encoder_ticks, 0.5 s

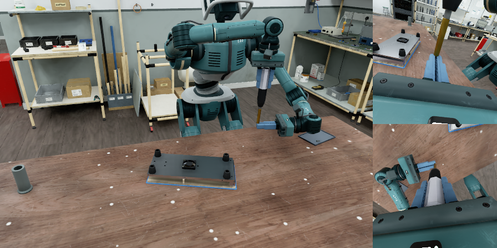R joints 111 11 -90 84 -70 96 95, 434 14 308, 0 0 -100, -35 -94 0, 29. L joints 36 24 -38 76 -56 84 -85, 434 23 132, -35 -93 -7, -94 35 0, 3. Torso joints 349. Base. Camera 1293 -551 656, -85 26 -47, 29 96 1
3314,2172,1029,3009,1256,3143,3130,29,2460,2318,1611,2909,1413,3002,1076,3,349,0,0,2048

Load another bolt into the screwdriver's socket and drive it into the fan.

3320,2169,1032,3002,1261,3150,3127,0,2461,2318,1612,2910,1416,3002,1077,14,349,0,0,2048
